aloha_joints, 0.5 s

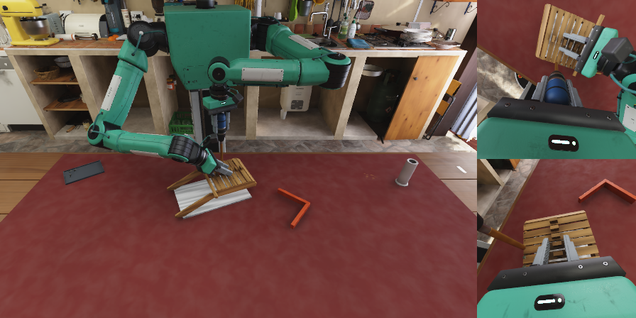R joints 29 32 -50 107 -101 67 -51, 469 -16 99, -11 74 -66, 99 15 0, 30. L joints 83 17 -90 120 -97 91 120, 397 -20 240, 1 -1 -100, 29 -96 1, 36. Torso joints 685. Base. Camera 1194 -165 700, -77 21 -60, 25 97 1
[1.456, 0.296, -1.567, 2.097, -1.689, 1.597, 2.096, 0.33, 0.507, 0.557, -0.866, 1.863, -1.765, 1.173, -0.895, 0.27, 0.685, 0.000, 0.000, 0.000]

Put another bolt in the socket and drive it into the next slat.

[1.455, 0.297, -1.568, 2.096, -1.686, 1.598, 2.095, 0.00, 0.508, 0.557, -0.866, 1.862, -1.765, 1.173, -0.895, 0.27, 0.685, 0.000, 0.000, 0.000]
